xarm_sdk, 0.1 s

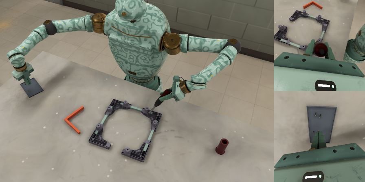R 569 -519 55, 0 0 -100, -99 16 0, 2. L 398 302 164, 30 -74 -60, -95 -29 -12, 32. Base. Camera 1201 548 1134, -60 -30 -74, -44 90 0
right.set_servo_cartesian([568.5, -519.0, 54.9, 179.7, 0.0, -99.3])
right.set_gripper_position(13)
left.set_servo_cartesian([398.3, 301.8, 164.2, -168.7, -52.3, -82.2])
left.set_gripper_position(244)
base.move(0.0, 0.0, 0.0)

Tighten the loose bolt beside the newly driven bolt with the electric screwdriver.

right.set_servo_cartesian([568.5, -519.2, 54.7, 179.7, 0.0, -99.3])
right.set_gripper_position(0)
left.set_servo_cartesian([402.4, 301.3, 179.7, -168.8, -52.3, -82.2])
left.set_gripper_position(167)
